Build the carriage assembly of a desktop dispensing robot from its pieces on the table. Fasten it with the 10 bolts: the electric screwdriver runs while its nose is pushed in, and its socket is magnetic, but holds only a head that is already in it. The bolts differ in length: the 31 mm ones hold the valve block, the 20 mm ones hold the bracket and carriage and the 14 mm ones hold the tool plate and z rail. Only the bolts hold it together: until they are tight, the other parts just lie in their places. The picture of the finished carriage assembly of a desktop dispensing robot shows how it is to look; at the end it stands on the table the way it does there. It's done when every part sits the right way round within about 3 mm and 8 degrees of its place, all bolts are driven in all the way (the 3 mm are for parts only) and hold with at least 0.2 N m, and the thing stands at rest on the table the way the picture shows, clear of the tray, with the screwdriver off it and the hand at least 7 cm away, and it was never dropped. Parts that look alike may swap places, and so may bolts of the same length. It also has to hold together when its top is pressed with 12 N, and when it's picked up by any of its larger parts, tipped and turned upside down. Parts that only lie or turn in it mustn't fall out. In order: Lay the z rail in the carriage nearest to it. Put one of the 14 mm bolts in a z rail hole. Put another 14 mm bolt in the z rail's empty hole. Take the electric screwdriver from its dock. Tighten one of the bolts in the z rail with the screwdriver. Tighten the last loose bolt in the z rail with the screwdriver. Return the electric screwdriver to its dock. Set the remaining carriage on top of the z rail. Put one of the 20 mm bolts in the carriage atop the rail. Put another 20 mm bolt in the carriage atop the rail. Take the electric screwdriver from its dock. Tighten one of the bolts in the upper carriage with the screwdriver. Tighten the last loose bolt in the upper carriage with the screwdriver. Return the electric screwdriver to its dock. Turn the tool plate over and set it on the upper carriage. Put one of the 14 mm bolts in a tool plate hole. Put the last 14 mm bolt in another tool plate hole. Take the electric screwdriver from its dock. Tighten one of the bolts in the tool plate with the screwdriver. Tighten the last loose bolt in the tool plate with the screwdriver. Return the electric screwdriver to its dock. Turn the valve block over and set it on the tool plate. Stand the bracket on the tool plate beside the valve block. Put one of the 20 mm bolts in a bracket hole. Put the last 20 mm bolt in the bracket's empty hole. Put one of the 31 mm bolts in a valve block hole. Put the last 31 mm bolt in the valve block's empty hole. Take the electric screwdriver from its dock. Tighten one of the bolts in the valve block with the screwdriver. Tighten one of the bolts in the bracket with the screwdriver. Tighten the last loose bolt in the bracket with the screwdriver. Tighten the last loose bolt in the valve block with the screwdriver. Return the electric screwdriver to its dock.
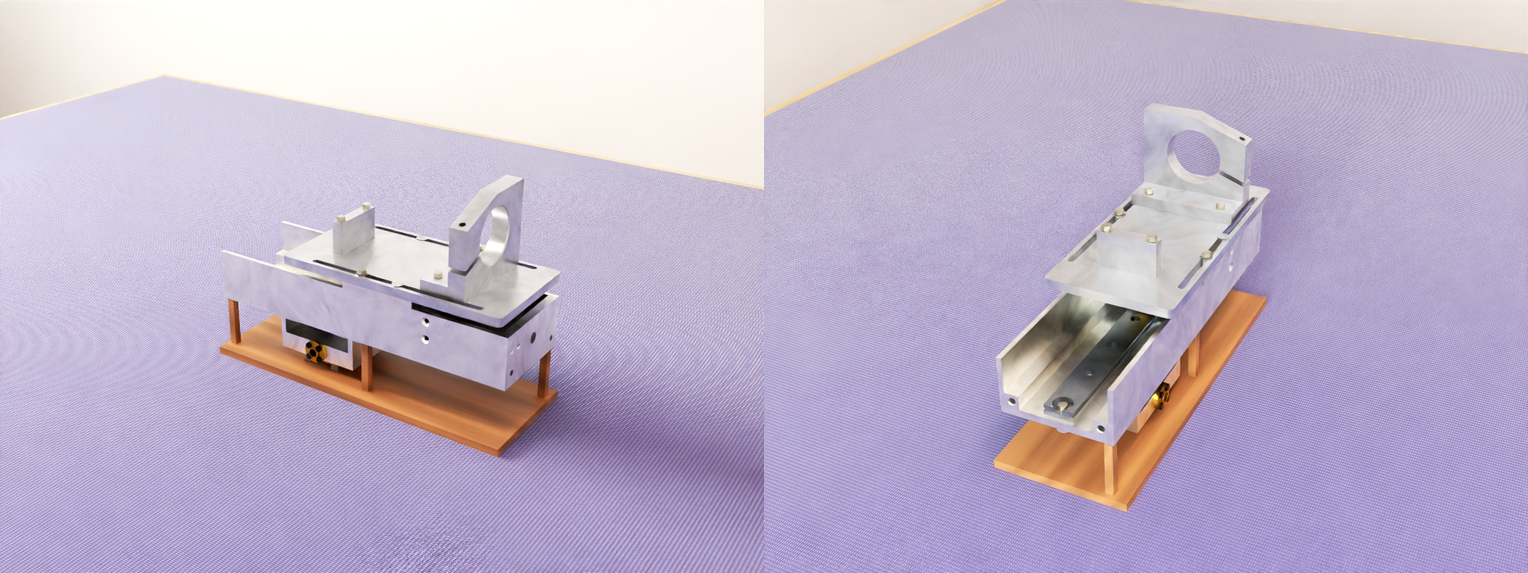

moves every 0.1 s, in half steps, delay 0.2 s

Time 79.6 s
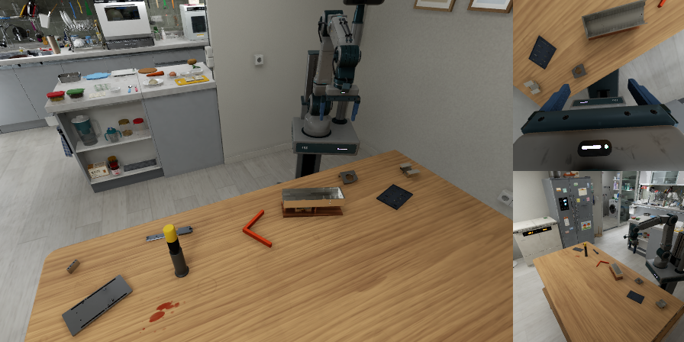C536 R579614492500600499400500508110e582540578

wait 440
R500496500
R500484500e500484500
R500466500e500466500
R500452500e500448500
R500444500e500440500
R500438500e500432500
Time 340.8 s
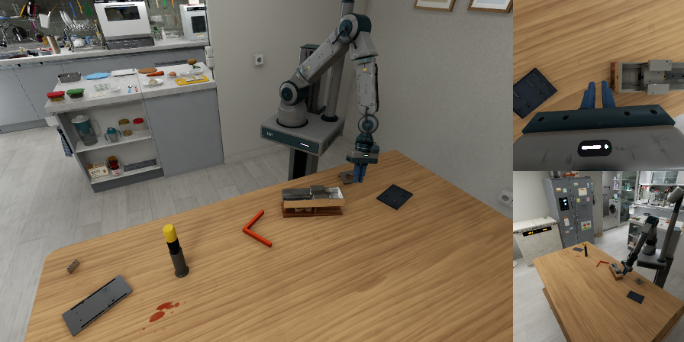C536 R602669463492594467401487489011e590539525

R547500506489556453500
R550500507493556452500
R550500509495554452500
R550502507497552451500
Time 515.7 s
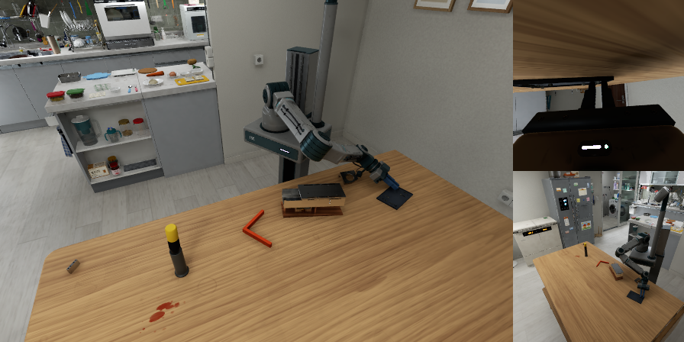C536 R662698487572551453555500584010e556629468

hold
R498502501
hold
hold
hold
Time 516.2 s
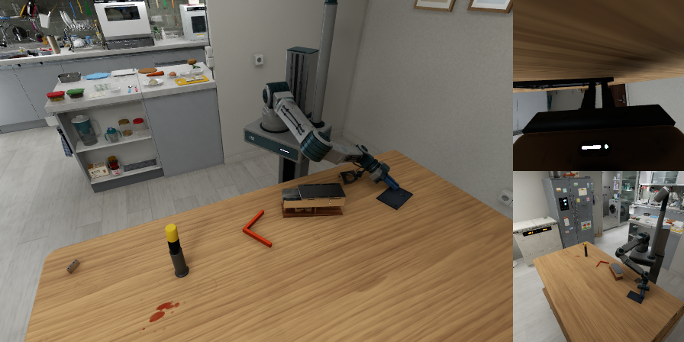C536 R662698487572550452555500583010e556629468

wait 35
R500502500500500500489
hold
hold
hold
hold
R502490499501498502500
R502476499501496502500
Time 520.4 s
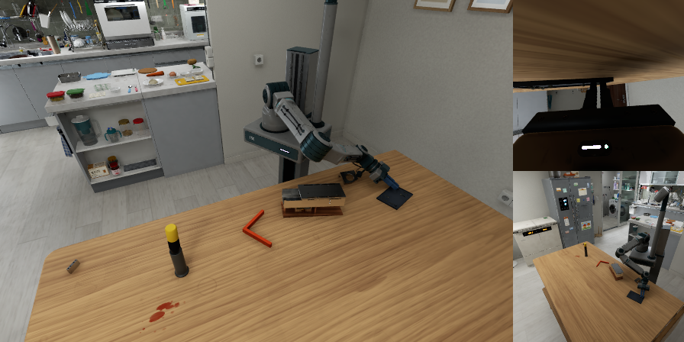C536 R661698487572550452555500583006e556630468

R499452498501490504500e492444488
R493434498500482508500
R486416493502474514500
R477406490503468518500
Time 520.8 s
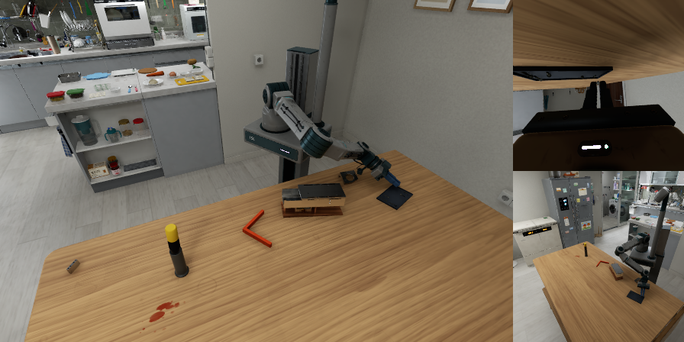C536 R662692487573552456551500586006e555625467

R464406483504466522500
R453416478502464524500
R437432473504464530500
R421446469505466534500
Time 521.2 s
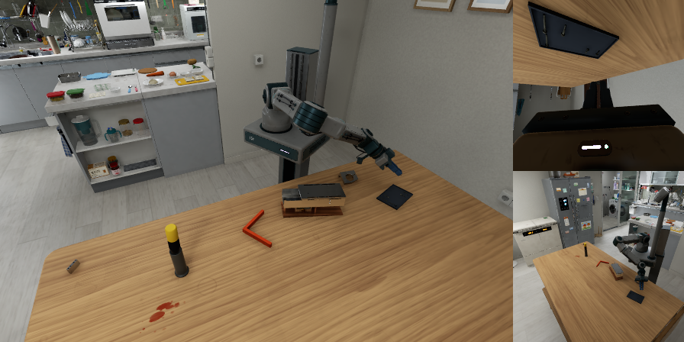C536 R656674485574562473531504595006e546598464

R426462470504472532500e492330579
R437480475505480528500
R448492477504484524500
R450492476502486524500
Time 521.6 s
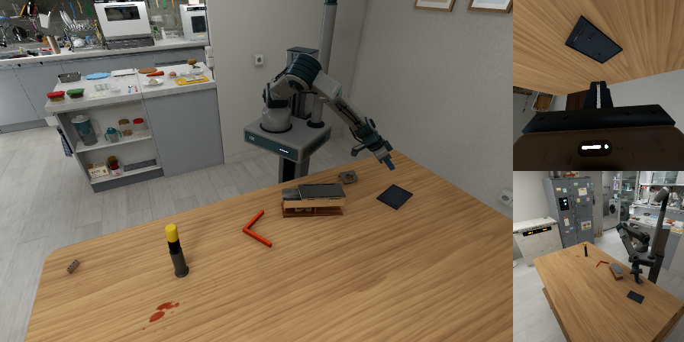C536 R643664480565576489510506599006e539563475

R448490475502488524500e595412628
R446488475501490527500e576446604
R437500473502490531500
R423502469502490537500
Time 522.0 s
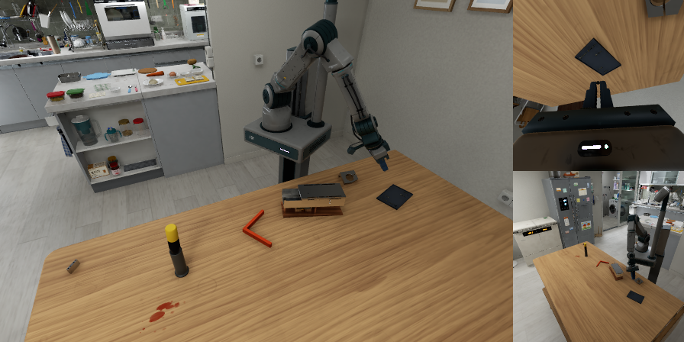C536 R632662475551586498498503600006e553542497

R407502463504492545500
R393502456503498551500
R386506452502504553500
R386506452499508552500
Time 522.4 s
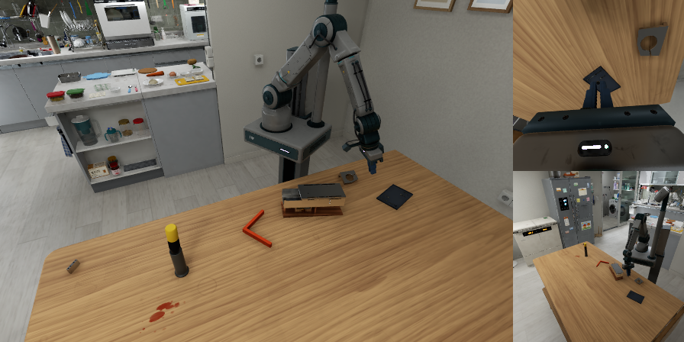C536 R616662468527596503492499600006e564537511

R386504454501512549500
R389504455500516546500
R391504457501520541500
R391508457499522535500
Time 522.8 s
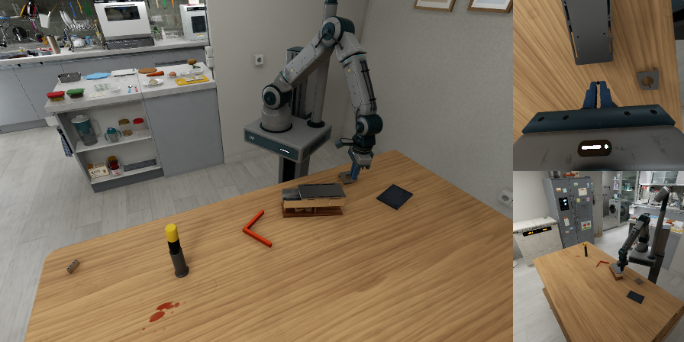C536 R593662459493600504499496600006e572540515

R391512455500522531500
R404522460500520525500
R425532466501518518500
R451538480499512513500
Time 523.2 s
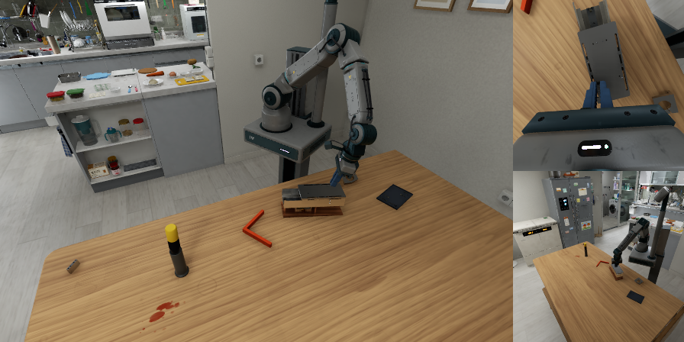C536 R571664450471595507515497599006e577546511

R477536492
R494524500
hold
hold
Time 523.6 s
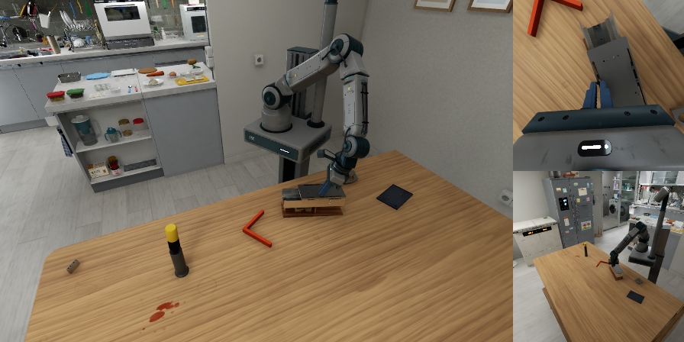C536 R562671447465593510523498597006e579553504

hold
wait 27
R501502502
R499504502
R499506502
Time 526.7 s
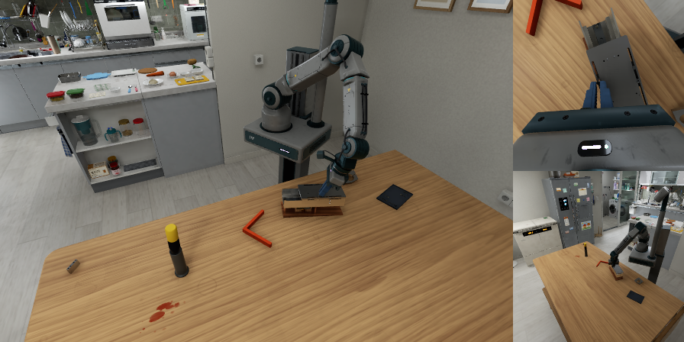C536 R562671447465593510522498597006e580554504

R497506503
R499506502
R499506502
R500504500
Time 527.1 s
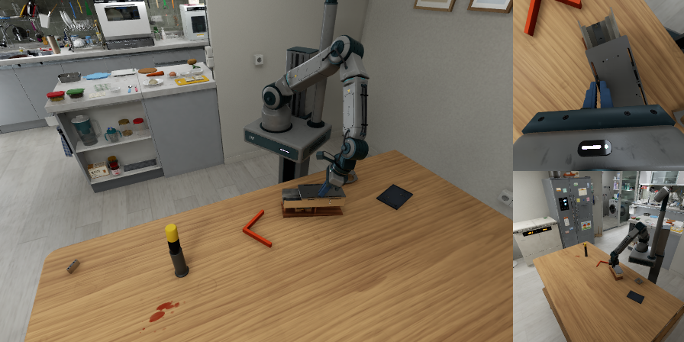C536 R562673447465593510522498597006e580554504

R502502499
R502500501
hold
R497500503
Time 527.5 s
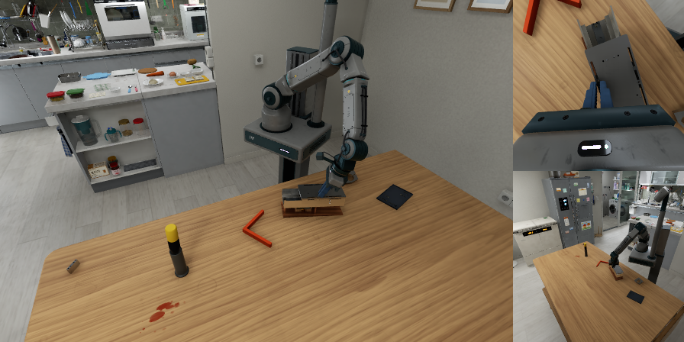C536 R562673447465593510522498597006e580555504

R496502501
R496502499
R499502496
hold
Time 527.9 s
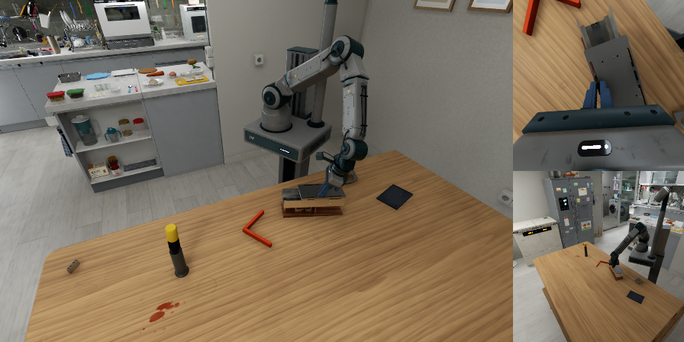C536 R562673448465593509522498597006e580555504

R501500498
R504500499
R504500501
R503500503
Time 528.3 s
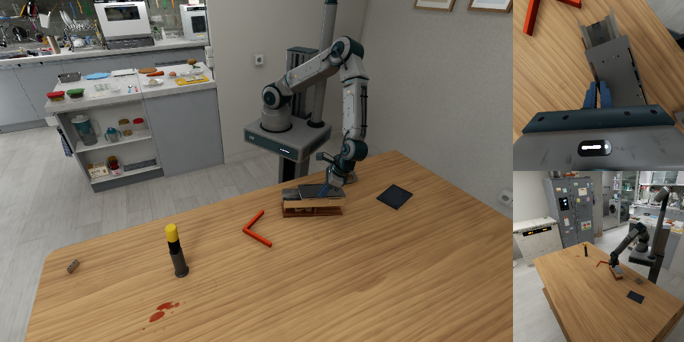C536 R562674447465593510522498597006e580555503

R501502504
hold
R498500499
R498500499
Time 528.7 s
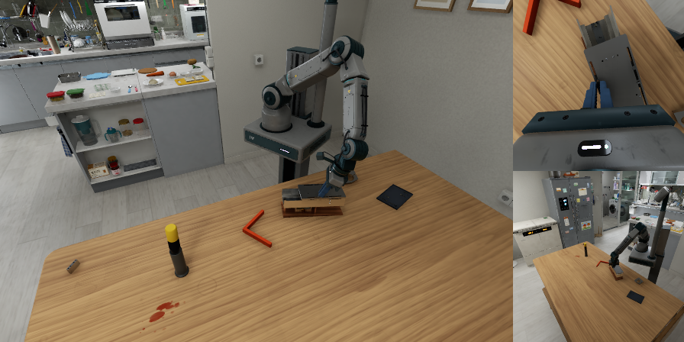C536 R562673448465593509522499597006e580555504

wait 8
R500502500
hold
hold
R498500501
hold
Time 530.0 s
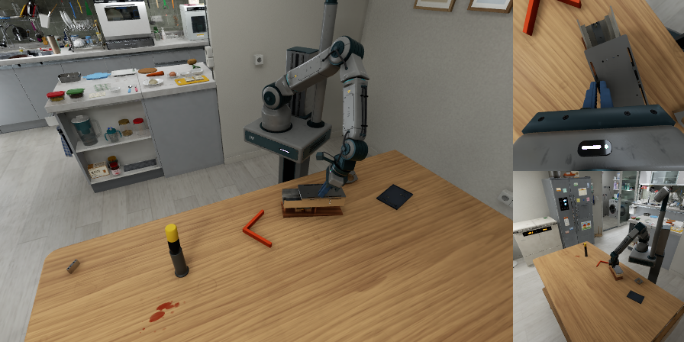C536 R562673448465593510522498597006e580555503

R498502501
R500502500
R502500499
hold
hold
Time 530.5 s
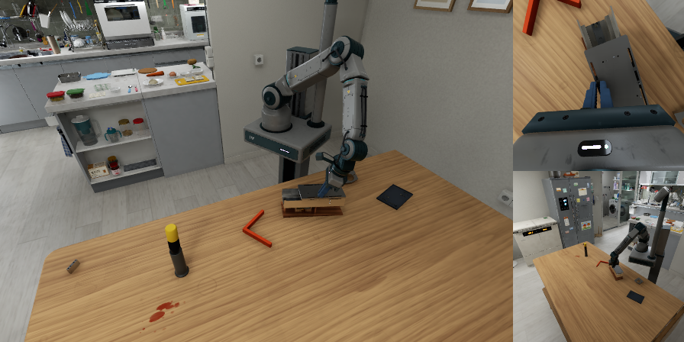C536 R562674448465593510522498597006e580555503

hold
R500500500
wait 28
R500496500
hold
R500498500
R500502500
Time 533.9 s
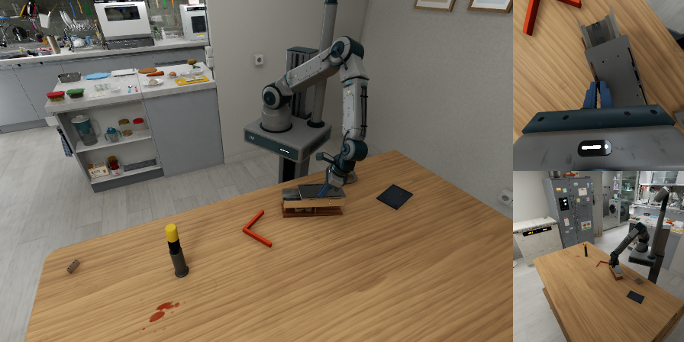C536 R562674448465593510522498597006e580555503

R500504500
R502502501
R501502502
R499502502
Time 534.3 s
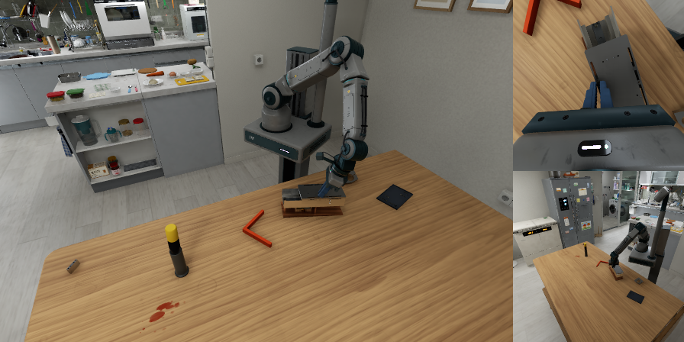C536 R562673447465593510522498597006e580555503

hold
R496500501
hold
R498500499
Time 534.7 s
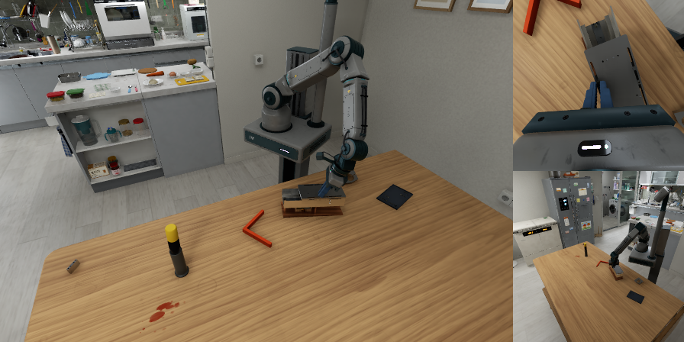C536 R562673448465593509522499597006e580555504

R501500498
hold
R502502499
R502500501
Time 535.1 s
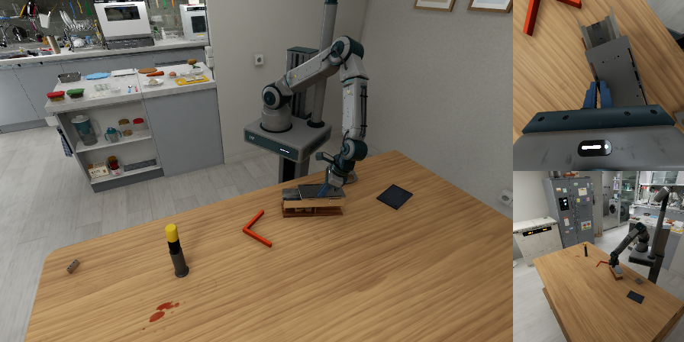C536 R562674447465593510522498597006e580555503

hold
R501500502
R499502502
R498502501
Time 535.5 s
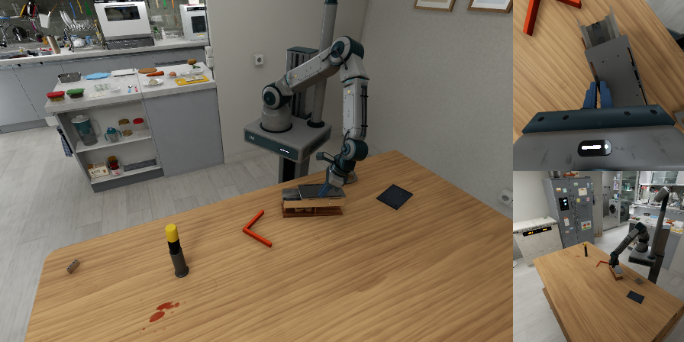C536 R562673447465593510522499597006e580555504

hold
hold
hold
hold
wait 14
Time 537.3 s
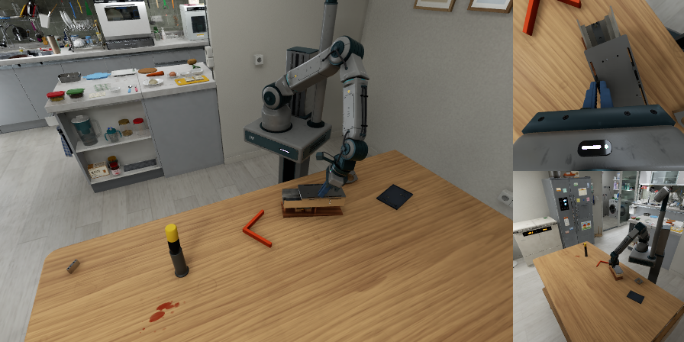C536 R562673448465593510522498597006e580555504

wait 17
R500504500
hold
R499502498
hold
R498502499
R496502501
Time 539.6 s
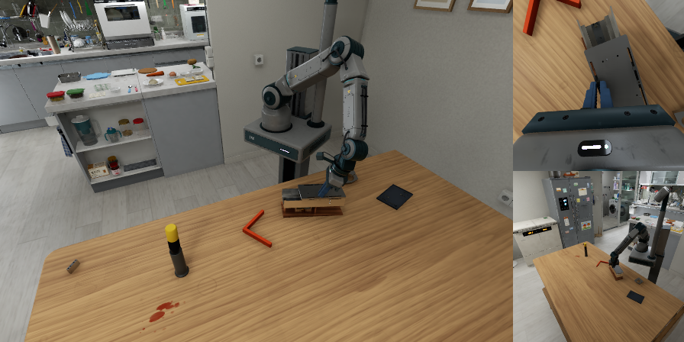C536 R562673448465593510522498597006e580555504

hold
R497504503
R499502502
hold
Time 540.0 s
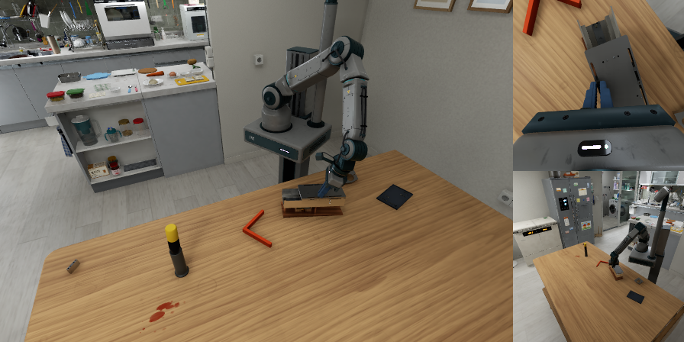C536 R562674448465593509522498597006e580555503

R501502502
hold
R500502500
R500502500
R500504500
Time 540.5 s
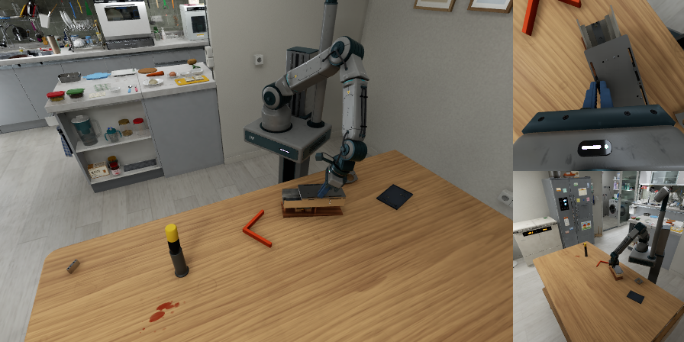C536 R562674448465593509522499597006e580555503

R500504500
hold
R500502500498500499500
R500502500
